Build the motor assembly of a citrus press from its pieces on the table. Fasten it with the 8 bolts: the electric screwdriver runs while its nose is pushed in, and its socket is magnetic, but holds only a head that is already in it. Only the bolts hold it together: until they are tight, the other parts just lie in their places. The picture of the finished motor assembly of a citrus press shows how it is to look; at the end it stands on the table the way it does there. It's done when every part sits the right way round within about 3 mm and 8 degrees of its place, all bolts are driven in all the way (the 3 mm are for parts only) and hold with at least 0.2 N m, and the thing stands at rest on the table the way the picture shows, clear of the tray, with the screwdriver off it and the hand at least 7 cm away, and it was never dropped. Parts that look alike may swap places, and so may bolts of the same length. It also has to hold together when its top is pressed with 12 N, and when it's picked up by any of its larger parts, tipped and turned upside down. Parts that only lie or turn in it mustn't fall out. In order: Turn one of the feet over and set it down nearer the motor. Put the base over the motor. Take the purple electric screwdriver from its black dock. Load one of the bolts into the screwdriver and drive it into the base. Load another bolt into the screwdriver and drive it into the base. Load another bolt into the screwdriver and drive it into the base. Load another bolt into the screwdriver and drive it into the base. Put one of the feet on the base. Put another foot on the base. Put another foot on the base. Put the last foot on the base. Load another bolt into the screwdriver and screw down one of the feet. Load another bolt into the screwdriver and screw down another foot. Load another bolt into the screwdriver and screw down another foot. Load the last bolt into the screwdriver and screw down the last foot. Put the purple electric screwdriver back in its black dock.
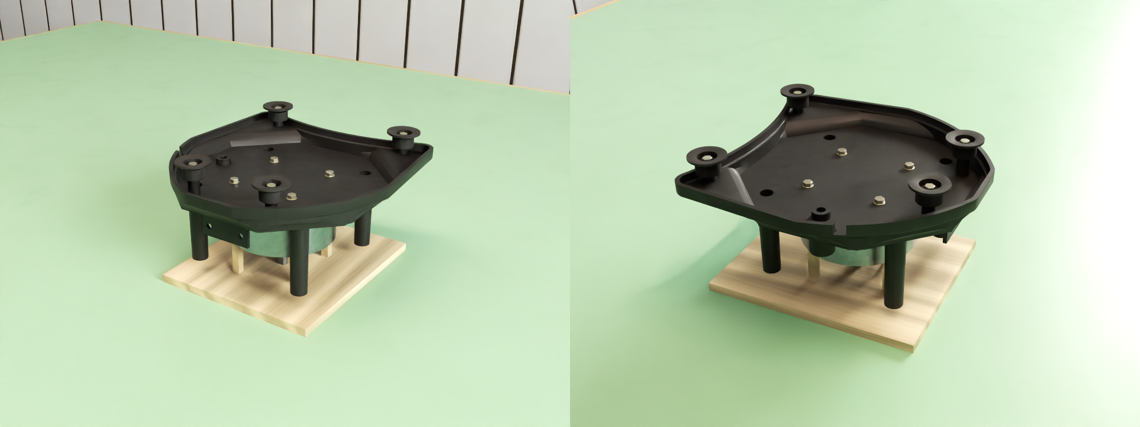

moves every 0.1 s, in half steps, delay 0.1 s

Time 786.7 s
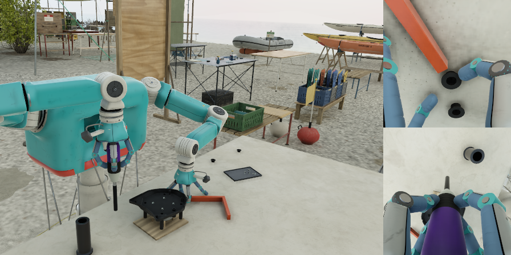C519 R451596453502600499474501597028t500478620i520500619m500519619r479500620e385549421 L500666531499600500532500405041t500527612i592500612m500473611r404500608e530604596

Ri466497473m497469477r535497473
Ri466497473m497469477r535497473
Ri466497473m497469477r535497473
Ri466497473m497469477r535497474
Ri466497473m497469477r535497474
Ri466497473m497469477r535497473
Ri466497473m497469477r535497473
Ri466497473m497469477r535497473
Ri466497474m497469477r535497474
Ri466497473m497469477r535497474
Ri466497473m497469477r535497473
Ri466497473m497469477r535497473
Ri466497473m497469477r535497473
Ri466497473m497469477r535497474
Ri466497473m497469477r535497474
Ri466497473m497469477r535497473
Ri466497473m497469477r535497473
Ri466497473m497469477r535497473
Ri466497474m497469477r535497474
Ri466497473m497469477r535497474 L500496500
Ri466497473m497469477r535497473 L503496495
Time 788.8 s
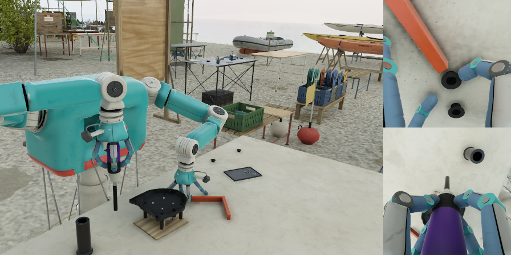C519 R451596453502600499474501597028t500478620i520500619m500519619r479500620e385549421 L500666531499600500532500405041t500527612i592500612m500473611r404500608e530604596

Ri466497473m497469477r535497473 L505492490
Ri466497473m497469477r535497473 L505476490
Ri466497473m497469477r535497474 L504462492499508498500
Ri466497473m497469477r535497474 L501460497499528498500
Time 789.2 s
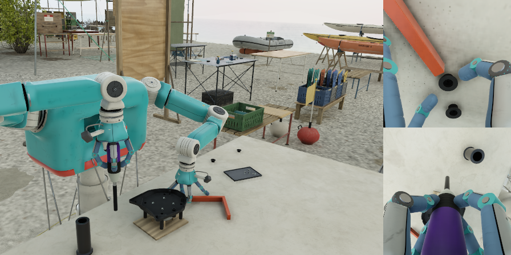C519 R451596453502600499474501597028t500478620i520500619m500519619r479500620e385549421 L501664529499600500532500405041t500527612i592500612m500473611r404500608e530602595

Ri466497473m497469477r535497473 L498468501500550500500
Ri466497473m497469477r535497473 L499478503500566500500
Ri466497473m497469477r535497473 L499484503500570500500
Ri466497474m497469477r535497474 L499488503500554500500
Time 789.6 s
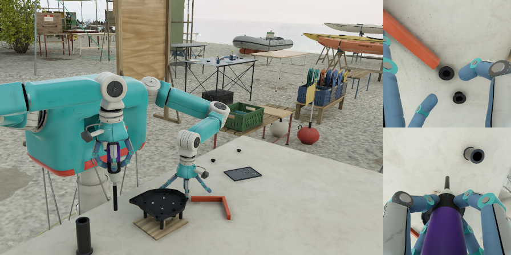C519 R451596453502600499474501597028t500478620i520500619m500519619r479500620e385549421 L501658529499600500493500400041t500527612i592500612m500473611r404500608e532597594

Ri466497473m497469477r535497474 L498492501500534500500
Ri466497473m497469477r535497473
Ri466497473m497469477r535497473 L500496500500504500500
Ri466497473m497469477r535497473
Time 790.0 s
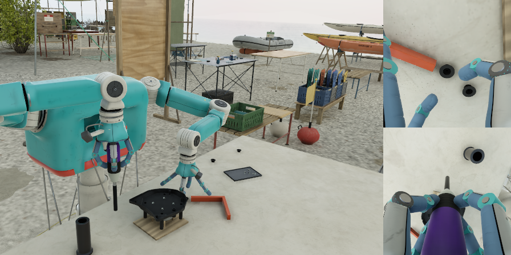C519 R451596453502600499474501597028t500478620i520500619m500519619r479500620e385549421 L501657529499600500472500404041t500527612i592500612m500473611r404500608e532596594

Ri466497473m497469477r535497474
Ri466497473m497469477r535497474
Ri466497473m497469477r535497473
Ri466497473m497469477r535497473
Ri466497473m497469477r535497473
Ri466497474m497469477r535497474
Ri466497473m497469477r535497474
Ri466497473m497469477r535497473
Ri466497473m497469477r535497473
Ri466497473m497469477r535497473
Ri466497473m497469477r535497474
Ri466497473m497469477r535497474
Ri466497473m497469477r535497473
Ri466497473m497469477r535497473
Ri466497473m497469477r535497473
Ri466497474m497469477r535497474
Ri466497473m497469477r535497474
Ri466497473m497469477r535497473
Ri466497473m497469477r535497473
Ri466497473m497469477r535497473
Ri466497473m497469477r535497474 L499498503t500498499m500502499
Ri466497473m497469477r535497474 L498504501t500496498i503500498m500505498r502500502
Ri466497473m497469477r535497473 L498512501i501500500m500505498r504500504
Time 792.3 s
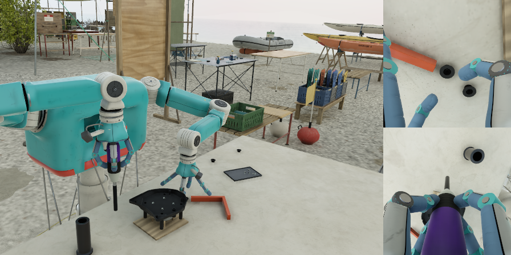C519 R451596453502600499474501597028t500478620i520500619m500519619r479500620e385549421 L501658529499600500472500404039t500526611i592500612m500474611r404500609e532596594

Ri466497473m497469477r535497473 L497520503t500497499i498500501r505500504
Ri466497473m497469477r535497473 L497526505i497500503m500503499r505500504
Ri466497474m497469477r535497474 L499528503t500498500i498500502r504500503
Ri466497473m497469477r535497474 L498524501t500501501i506500495m500498502r497500497
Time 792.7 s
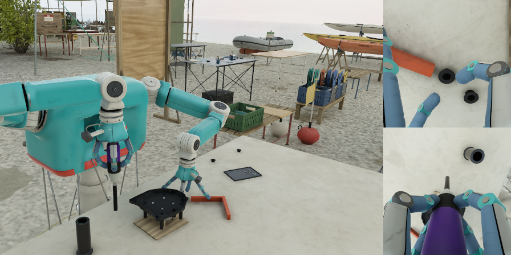C519 R451596453502600499474501597028t500478620i520500619m500519619r479500620e385549421 L501664529499600500472500404030t500522610i590500614m500479609r410500613e531599594

Ri466497473m497469477r535497473 L498514501i507500494r494500495
Ri466497473m497469477r535497473 L499506503
Ri466497473m497469477r535497473
Ri466498473m497469477r535497474 L498498501
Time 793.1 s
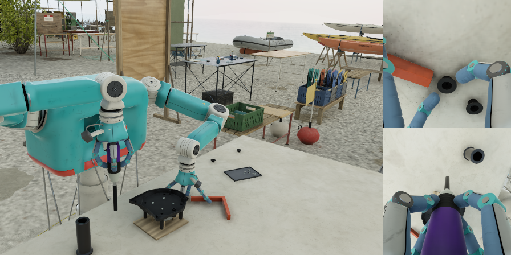C519 R451596453502600499474501597028t500478620i520500619m500519619r479500620e385549421 L501666529499600500472500404034t500524611i596500609m500477611r404500609e530601594

Ri466498473m497469477r535497474 Lt500497500m500503500
Ri466498473m497469477r535497473 Lt500489500m500511500
Ri466498473m497469477r535497473 Lt500488500m500512500
Ri466498473m497469477r535497473 Lt500499499i499500500m500503498
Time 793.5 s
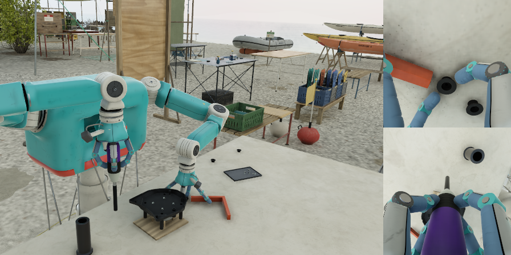C519 R451596453502600499474501597028t500478620i520500619m500519619r479500620e385549421 L501666529499600500472500404019t500516612i596500609m500483612r404500608e530601594

Ri466498474m497469477r535497474 Lt500500498i498500502m500504496r503500503
Ri466498473m497469477r535497474 Li496500503r505500504
Ri466498473m497469477r535497473 Lt500496499i497500503m500504499r506500505
Ri466498473m497469477r535497473 Li497500502r505500504
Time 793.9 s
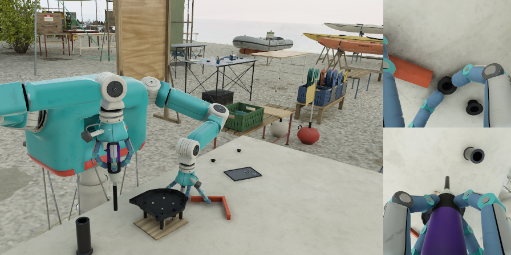C519 R451596453502600499474501597028t500478620i520500619m500519619r479500620e385549421 L501666529499600500472500404019t500517610i592500612m500485610r408500612e530601594

Ri466498473m497469477r535497473 Li495500503m500502500r505500504
Ri466498473m497469477r535497474 Lt500498499i496500503m500503499
Ri466498473m497469477r535497474 Li495500503m500504498
Ri466498473m497469477r535497473 Li495500503r501500500
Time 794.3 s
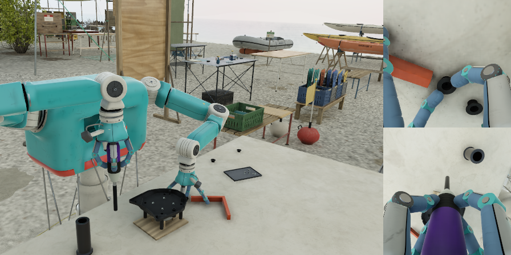C519 R451596453502600499474501597028t500478620i520500619m500519619r479500620e385549421 L501666529499600500472500404018t500516611i587500616m500484611r412500616e530601594

Ri466498473m497469477r535497473 Lr499500499
Ri466498473m497469477r535497473 Lr500500499
Ri466498474m497469477r535497474 Lr503500502
Ri466498473m497469477r535497474 Lr504500503
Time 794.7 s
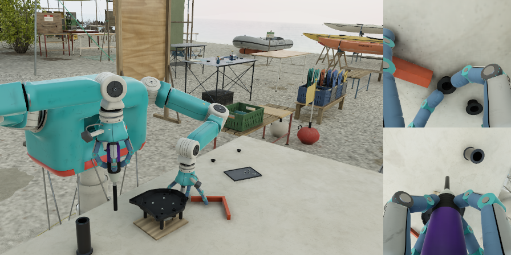C519 R451596453502600499474501597028t500478620i520500619m500519619r479500620e385549421 L501666529499600500472500404018t500516611i583500618m500484611r413500616e530601594

Ri466498473m497469477r535497473 Lr504500502
Ri466498473m497469477r535497473 Lr502500501
Ri466498473m497469477r535497473
Ri466498473m497469477r535497474
Ri466498473m497469477r535497474
Ri466498473m497469477r535497473
Ri466498473m497469477r535497473 Lr501500500
Ri466498473m497469477r535497473
Ri466498474m497469477r535498474
Ri466498473m497469477r535498474
Ri466498473m497469477r535498473
Ri466498473m497469477r535498473
Ri466498473m497469477r535498473
Ri466498473m497469477r535498474
Ri466498473m497469477r535498474
Ri466498473m496469477r535498473
Ri466498473m496469477r535498473
Ri466498473m496469477r535498473 Lm500503499
Ri466498474m496469477r535498474
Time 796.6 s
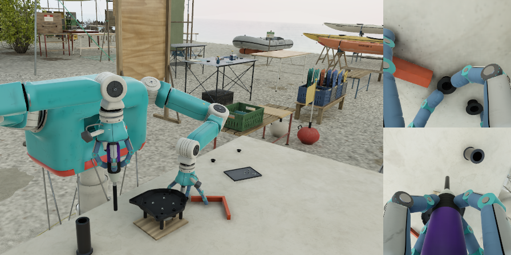C519 R451596453502600499474501597028t500478620i520500619m500519619r479500620e385549421 L501666529499600500472500404018t500516611i583500618m500484611r418500618e530601594

Ri466498473m496469477r535498474
Ri466498473m496469477r535498473
Ri466498473m496469477r535498473
Ri466498473m496469477r535498473
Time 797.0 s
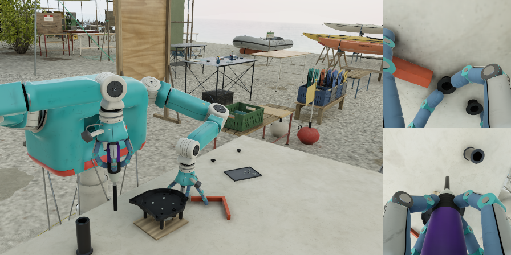C519 R451596453502600499474501597028t500478620i520500619m500519619r479500620e385549421 L501666529499600500472500404018t500516610i583500618m500484611r418500618e530601594

Ri466498473m496469477r535498474
Ri466498473m496469477r535498474
Ri466498473m496469477r535498473
Ri466498473m496469477r535498473 Lm500504498
Ri466498473m496469477r535498473
Ri466498474m496469477r535498474
Ri466498474m496469477r535498474
Ri466498473m496469477r535498473
Ri466498473m496469477r535498473
Ri466498473m496469477r535498473
Ri466498473m496469477r535498474
Ri466498473m496469477r535498474
Ri466498473m496469477r535498473
Ri466498473m496469477r535498473
Ri466498473m496469477r535498473
Ri466498473m496469477r535498474
Ri466498473m496469477r535498474
Ri466498473m496469477r535498473
Ri466498473m496469477r535498473
Ri466498473m496469477r535498473
Ri466498474m496469477r535498474
Ri466498473m496469477r535498474
Ri466498473m496469477r535498473 L499492503
Ri466498473m496469477r535498473 L499480503
Ri466498473m496469477r535498473 L499456498
Ri466498473m496469477r535498474 L498430494500502500500t500497498
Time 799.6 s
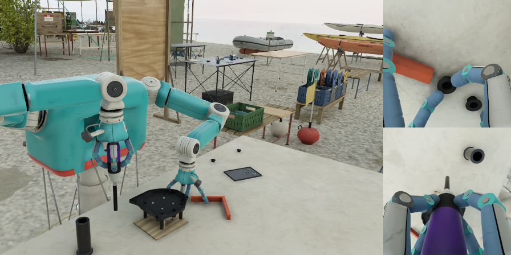C519 R451596453502600499474501597028t500478620i520500619m500519619r479500620e385549421 L501660529499600500471500404018t500516611i583500618m500484611r418500618e531599594

Ri466498473m496469477r535498474 L497412490
Ri466498473m496469477r535498473 L495402491500504500500
Ri466498473m496469477r535498473 L490402482
Ri466498473m496469477r535498473 L483410466500504500500
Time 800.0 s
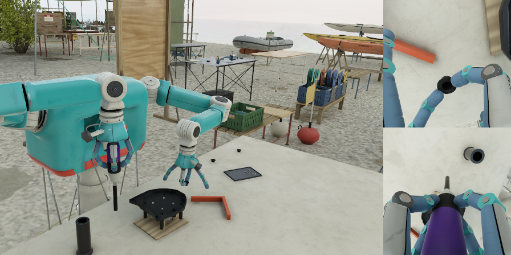C519 R451596453502600499474501597028t500478620i520500619m500519619r479500620e385549421 L499641525499600500469500405018t500516611i583500618m500484611r418500618e533589591

Ri466498474m496469477r535498474 L476434445500506500500
Ri466498474m496469477r535498474 L470466424
Ri466498473m496469477r535498473 L466488412500504500500
Ri466498473m496469477r535498473 L465496408500504500500
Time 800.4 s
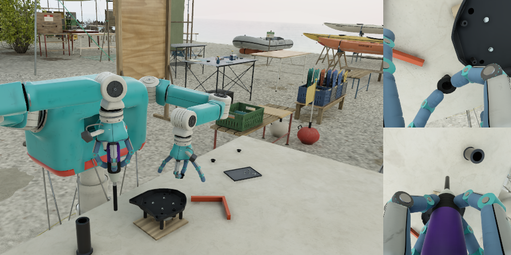C519 R451596453502600499474501597028t500478620i520500619m500519619r479500620e385549421 L493635508499600500466500406018t500516611i583500618m500484611r418500618e529585574

Ri466498473m496469477r535498474 L465496408500504500500
Ri466498473m496469477r535498474 L465494408499504498500
Ri466498473m496469477r535498473 L465494408499504498500
Ri466498473m496469477r535498473 L463496409498504501500
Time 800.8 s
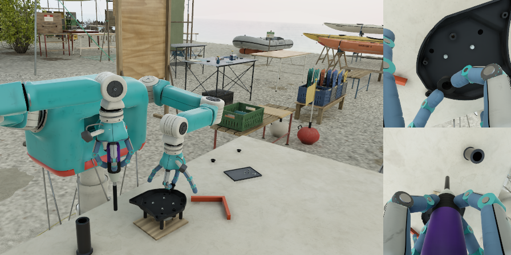C519 R451596453502600499474501597028t500478620i520500619m500519619r479500620e385549421 L486634488499600501463501407018t500516611i583500618m500484611r418500618e519584555

Ri466498473m496469477r535498473 L464502411498504501500
Ri466498473m496469477r535498474 L466514416
Ri466498473m496469477r535498474 L470520432497502499500
Ri466498473m496469477r535498473 L480520456
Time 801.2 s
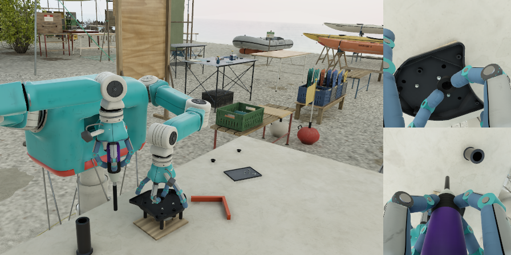C519 R451596453502600499474501597028t500478620i520500619m500519619r479500620e385549421 L480637473499600501461500408018t500516611i583500618m500484611r418500618e504583541

Ri466498473m496469477r535498473 L488514476
Ri466498473m496469477r535498473
Ri466498473m496469477r535498474
Ri466498473m496469477r535498474
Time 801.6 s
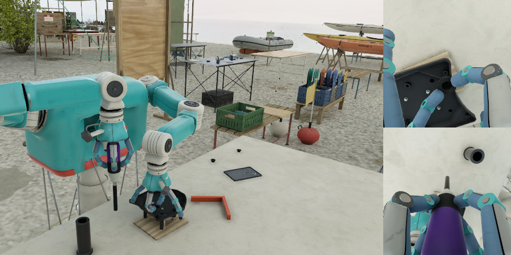C519 R451596453502600499474501597028t500478620i520500619m500519619r479500620e385549421 L478639470499600500461500408018t500516611i583500618m500484611r418500618e501584538

Ri466498473m496469477r535498473
Ri466498473m496469477r535498473
Ri466498473m496469477r535498473
Ri466498473m496469477r535498474
Ri466498473m496469477r535498474
Ri466498473m496469477r535498473
Ri466498473m496469477r535498473
Ri466498473m496469477r535498473
Ri466498473m496469477r535498474
Ri466498473m496469477r535498474
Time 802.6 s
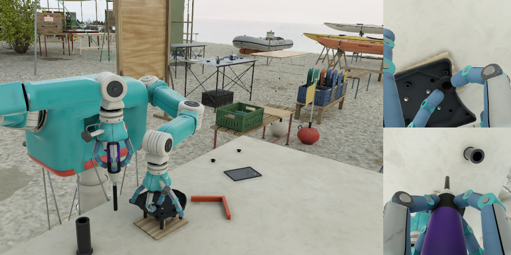C519 R451596453502600499474501597028t500478620i520500619m500519619r479500620e385549421 L478639470499600500461500408018t500516611i583500618m500484611r418500618e501584539

Ri466498473m496469477r535498473
Ri466498473m496469477r535498473
Ri466498473m496469477r535498473
Ri466498473m496469477r535498474
Ri466498473m496469477r535498474
Ri466498473m496469477r535498473
Ri466498473m496469477r535498473
Ri466498473m496469477r535498473
Ri466498473m496469477r535498474
Ri466498473m496469477r535498474
Ri466498473m496469477r535498473
Ri466498473m496469477r535498473
Ri466498473m496469477r535498473
Ri466498473m496469477r535498474
Ri466498473m496469477r535498474
Ri466498473m496469477r535498473
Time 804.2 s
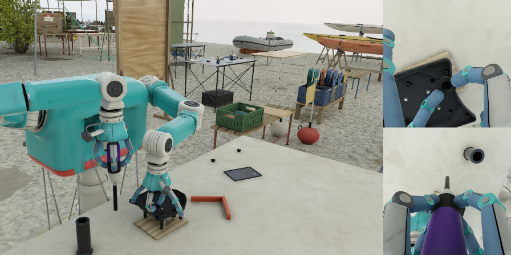C519 R451596453502600499474501597028t500478620i520500619m500519619r479500620e385549421 L478639470499600500461500408018t500516611i583500618m500484611r418500618e501584539

Ri466498473m496469477r535498473
Ri466498473m496469477r535498474
Ri466498473m496469477r535498474 L498500501
Ri466498473m496469477r535498473 L500504500
Ri466498473m496469477r535498473 L501510502
Ri466498473m496469477r535498474 L501512502
Ri466498473m496469477r535498474 L501512502
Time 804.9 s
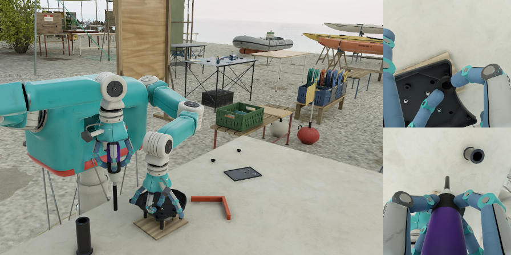C519 R451596453502600499474501597028t500478620i520500619m500519619r479500620e385549421 L479642470499600500461500408018t500516611i583500618m500484611r418500618e501585539

Ri466498473m496469477r535498473 L501512502
Ri466498473m496469477r535498473 L499510503
Ri466498473m496469477r535498474 L499506503m500503499
Ri466498473m496469477r535498474
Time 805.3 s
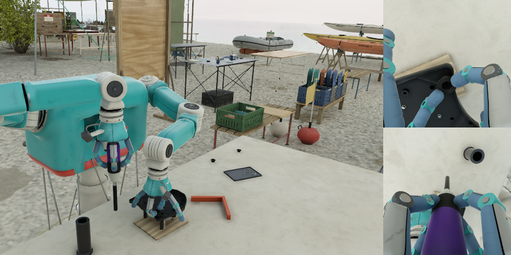C519 R451596453502600499474501597028t500478620i520500619m500519619r479500620e385549421 L479644470499600500461500408018t500516611i583500618m500484611r418500618e501587539

Ri466498473m496469477r535498473
Ri466498473m496469477r535498473 Lm500504498
Ri466498473m496469477r535498474
Ri466498473m496469477r535498474
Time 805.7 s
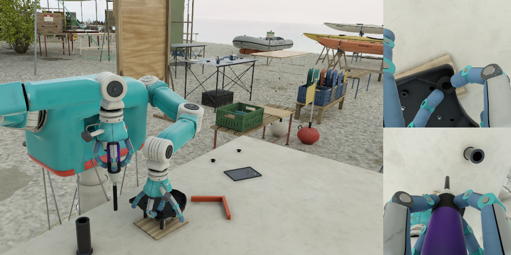C519 R451596453502600499474501597028t500478620i520500619m500519619r479500620e385549421 L479644470499600500461500408018t500516610i583500618m500484611r418500618e501587539

Ri466498473m496469477r535498473
Ri466498473m496469477r536498473
Ri466498473m496469477r535498474
Ri466498473m496469477r535498474
Ri466498473m496469477r535498473 Lt500498499m500502499
Ri466498473m496469477r536498473 Lt500499500m500500501
